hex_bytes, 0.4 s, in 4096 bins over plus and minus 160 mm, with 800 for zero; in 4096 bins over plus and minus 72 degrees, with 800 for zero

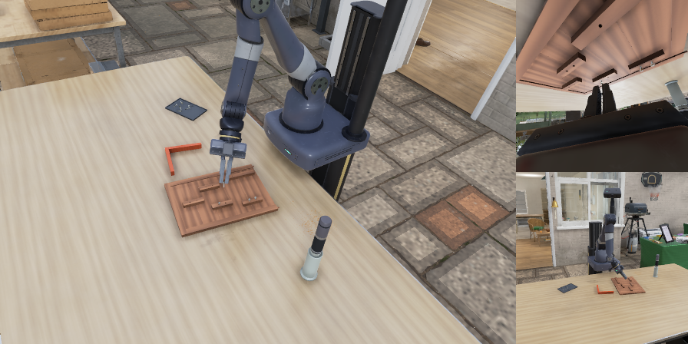R -40 810 832, -7 74 -67, 100 7 -3, 6. Base. Camera 1641, 6 68 73, 100 -8 0

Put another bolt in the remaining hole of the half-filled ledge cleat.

7F285D91B80981F76DFEF800800800
